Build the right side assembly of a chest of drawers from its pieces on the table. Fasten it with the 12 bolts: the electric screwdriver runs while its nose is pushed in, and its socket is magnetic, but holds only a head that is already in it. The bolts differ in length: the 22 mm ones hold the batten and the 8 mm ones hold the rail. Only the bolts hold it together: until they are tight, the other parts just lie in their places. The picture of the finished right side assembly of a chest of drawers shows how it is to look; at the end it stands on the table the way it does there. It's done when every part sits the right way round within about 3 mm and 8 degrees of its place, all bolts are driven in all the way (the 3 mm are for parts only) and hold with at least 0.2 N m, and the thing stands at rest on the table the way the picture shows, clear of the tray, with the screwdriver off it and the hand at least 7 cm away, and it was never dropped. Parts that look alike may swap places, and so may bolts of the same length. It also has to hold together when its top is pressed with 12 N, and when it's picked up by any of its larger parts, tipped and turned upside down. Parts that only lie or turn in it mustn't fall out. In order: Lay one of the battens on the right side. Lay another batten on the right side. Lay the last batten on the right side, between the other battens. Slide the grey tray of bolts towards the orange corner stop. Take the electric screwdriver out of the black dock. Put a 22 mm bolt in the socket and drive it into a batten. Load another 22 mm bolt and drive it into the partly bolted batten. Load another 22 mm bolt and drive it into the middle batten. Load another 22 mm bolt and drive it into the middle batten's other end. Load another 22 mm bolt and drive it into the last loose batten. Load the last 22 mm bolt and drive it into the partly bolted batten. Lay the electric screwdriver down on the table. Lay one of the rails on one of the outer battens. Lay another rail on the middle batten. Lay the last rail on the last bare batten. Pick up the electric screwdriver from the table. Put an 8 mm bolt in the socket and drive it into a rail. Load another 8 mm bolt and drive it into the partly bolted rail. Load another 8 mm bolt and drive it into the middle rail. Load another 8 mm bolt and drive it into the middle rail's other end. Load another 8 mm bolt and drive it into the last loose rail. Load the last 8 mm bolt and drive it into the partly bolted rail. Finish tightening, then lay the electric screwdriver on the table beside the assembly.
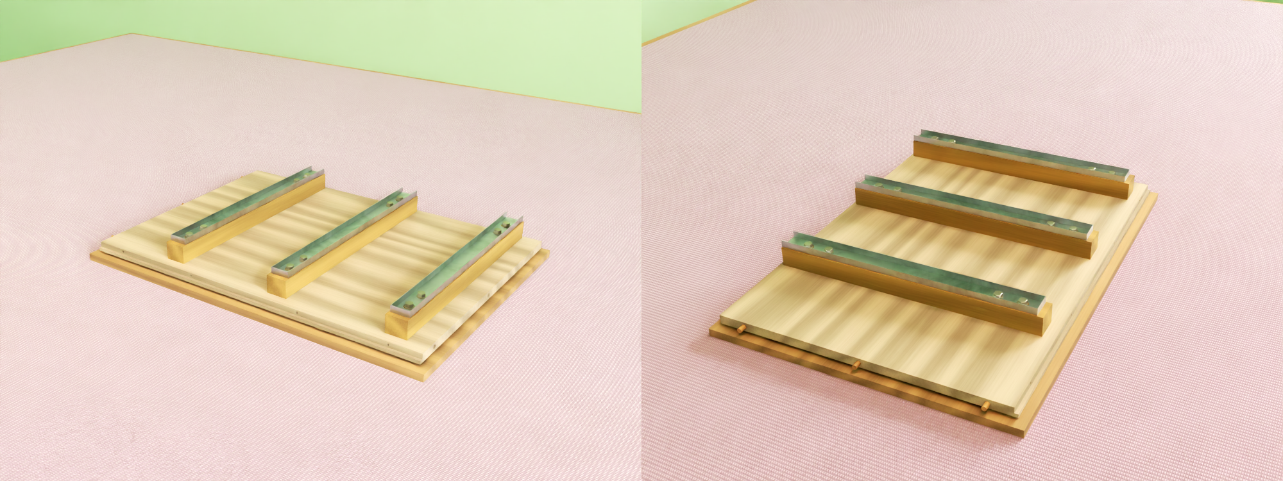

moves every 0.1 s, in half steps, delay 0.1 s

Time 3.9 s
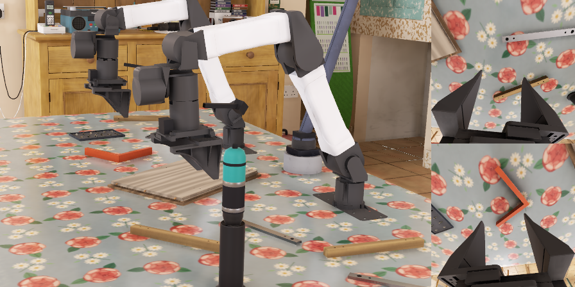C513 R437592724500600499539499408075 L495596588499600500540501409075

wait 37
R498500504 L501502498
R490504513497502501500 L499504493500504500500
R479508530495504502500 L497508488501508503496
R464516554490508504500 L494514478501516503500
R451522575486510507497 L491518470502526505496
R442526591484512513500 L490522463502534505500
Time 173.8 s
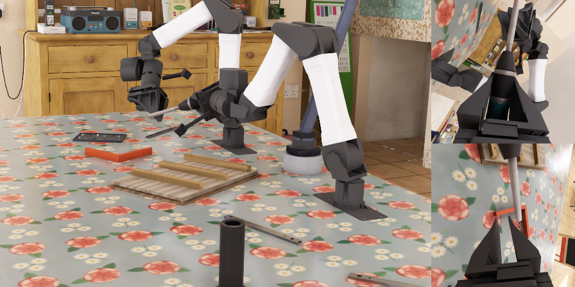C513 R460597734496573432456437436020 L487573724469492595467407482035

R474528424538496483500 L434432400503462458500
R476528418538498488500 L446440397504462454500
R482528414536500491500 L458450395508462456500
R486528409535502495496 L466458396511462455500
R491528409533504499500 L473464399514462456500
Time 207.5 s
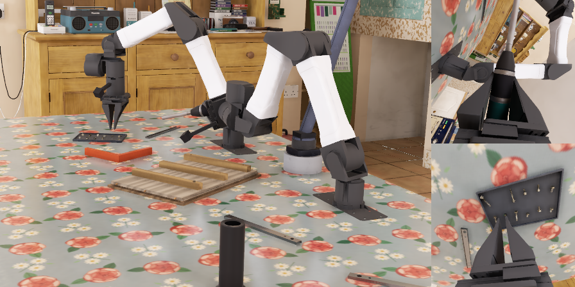C513 R423614777502600499400502509011 L498581730483489598475404485034

R495522513499504502497 L489472495507492514500
hold
R493510501 L493470497
hold
hold
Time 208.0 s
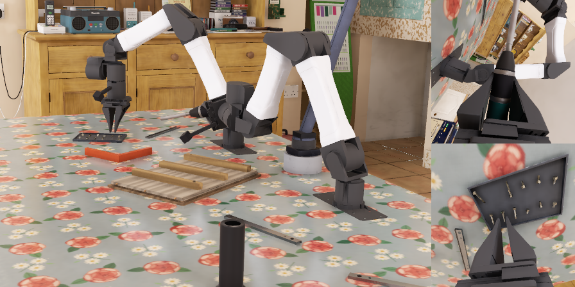C513 R423617780501600499401501512012 L497582730481489598476404485034

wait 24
R499506497
R497512497
R497518497
R494524498
R494522498
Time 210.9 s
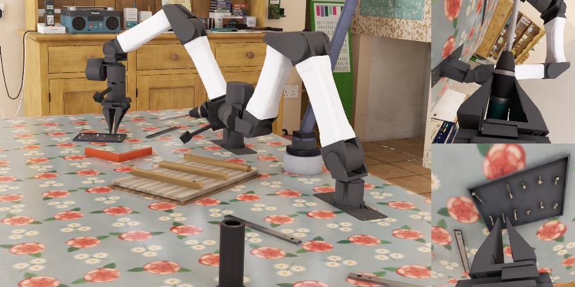C513 R423618779501600499401502511012 L497582730481489598476404485034

R494516499
R494510499
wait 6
R494504499
R494502499
hold
hold
R494502499499500502497
hold
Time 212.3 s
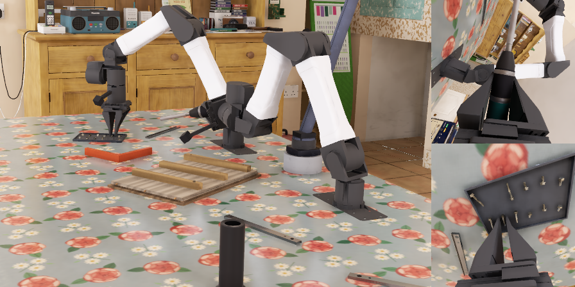C513 R423620779502600499401502511012 L497582730481489598476404485034

hold
R498502499499500502497
hold
R496502498499500502500
hold
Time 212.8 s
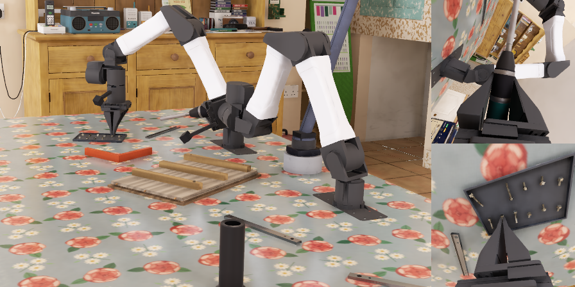C513 R423620779501600499401501511002 L497582730481489598476404485034

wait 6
R496500498499500502497
R497492497
R501482494
R503470488499496502500
R505460483497490501500
R513456471498480499500
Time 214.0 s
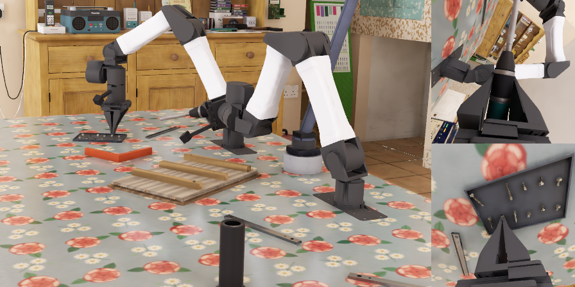C513 R422618779501600499401501511001 L497582730481489598476404485034

R520458458496468498500
R529464443496458500500
R534468434495450502500
R541472430494444504500
R544474432496442505500
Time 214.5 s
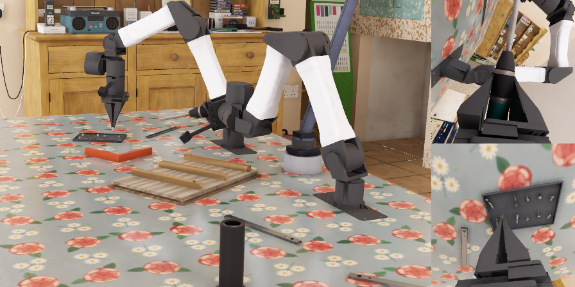C513 R424612772499600499400499495001 L497582730481489598476404485034

R546474437496440505500
R547476442496440505500
R548478444496440505500
R549480445496440505500
R549482447496440505500
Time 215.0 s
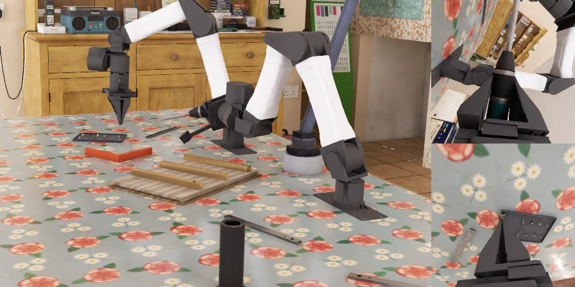C513 R432607760497600497408496462001 L497582730481489598476404485034

R550484449496440505500
R550488454496440505500
R553488457496440505500
R551488461496440505500
R551486463496440505500
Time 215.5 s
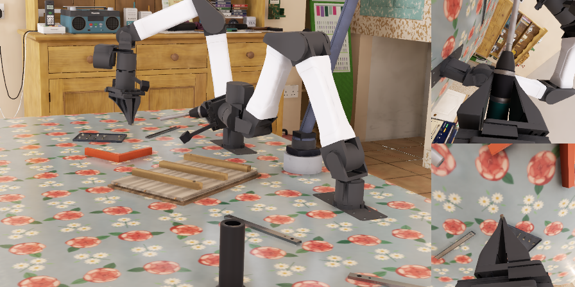C513 R441605750496600494426493433001 L497582730481489598476404485034

R552486465496442505500
R555488467496444505500
R556486471497452503500
R553484477497462501500
R542484483
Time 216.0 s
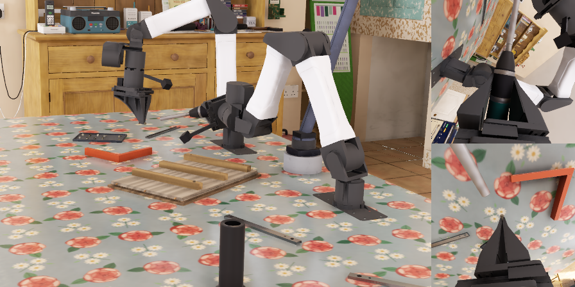C513 R450602744495600492452490413001 L497582730481489598476404485034

R533484488498488499500
hold
hold
hold
hold
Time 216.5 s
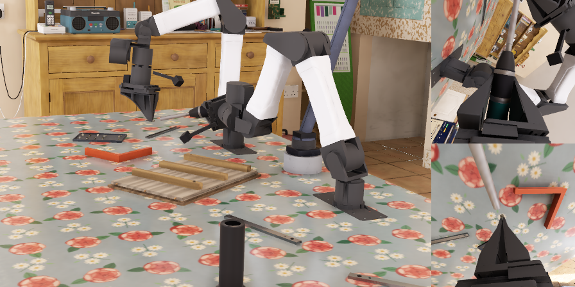C513 R455600742495599491461490409001 L497582730481489598476404485034

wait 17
R510498496
R518496494
R525496493
R529496493
R529496493
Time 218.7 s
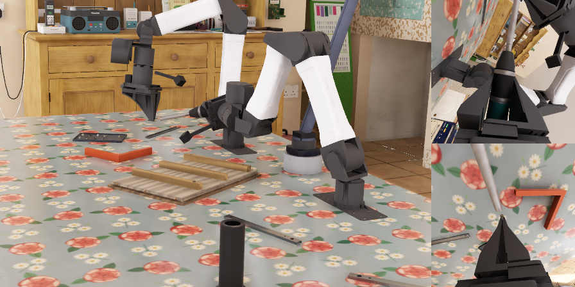C513 R456600741495599491461489408001 L497582730481489598476404485034

R525492493499502497500
R518490493
R514490493
R513490495
R512490497
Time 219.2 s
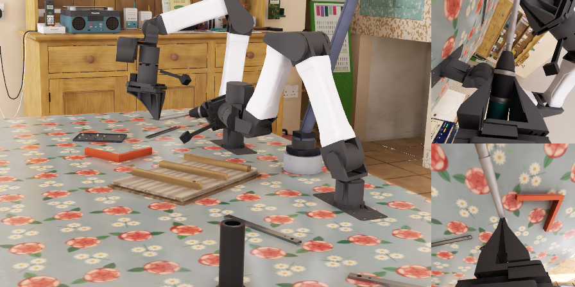C513 R460599740494599491462489408001 L497582730481489598476404485034

R514490497
R514488497
R516490498
L497470497509498510500
hold
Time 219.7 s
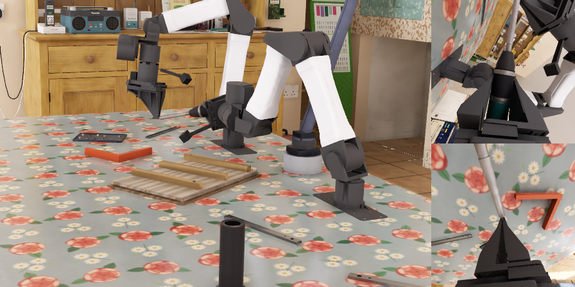C513 R460598740493599491462489408001 L497581730481489598477404485034

R516494498
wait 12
R521494496498500488500 L494474498508496508500
R534494491495498470500 L485480494507490505500
R547492487494494452500 L478484491507486505500
R549492486495492439500 L477486488505484504500
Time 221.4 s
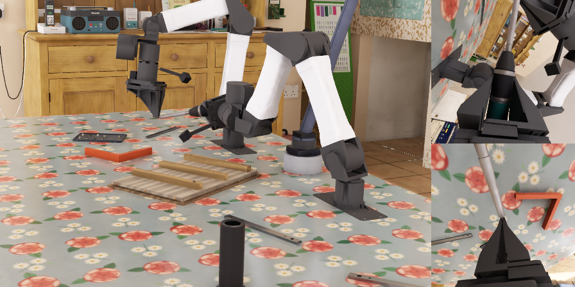C513 R460597740496600491461490408001 L496581730481489597478404484034

R549490486491492440500
R548486490480498455500
R547484492466504473500
R546482489455510488500
R541482485447510497500
